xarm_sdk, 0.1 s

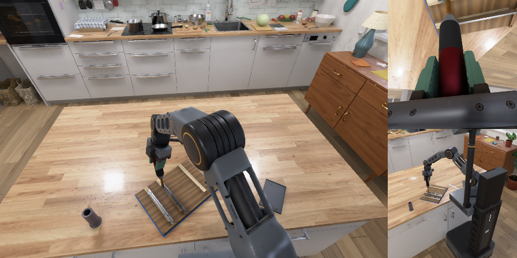R 502 278 205, -16 21 -96, -80 -60 0, 34. Base. Camera 23 161 829, 73 -5 -68, -7 -100 0
arm.set_servo_cartesian([502.3, 278.4, 205.5, 179.9, 15.3, -53.0])
arm.set_gripper_position(311)
base.move(0.0, 0.0, 0.0)

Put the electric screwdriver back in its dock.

arm.set_servo_cartesian([502.3, 278.5, 206.4, 180.0, 15.3, -53.0])
arm.set_gripper_position(12)
base.move(-0.1, 0.0, 0.0)
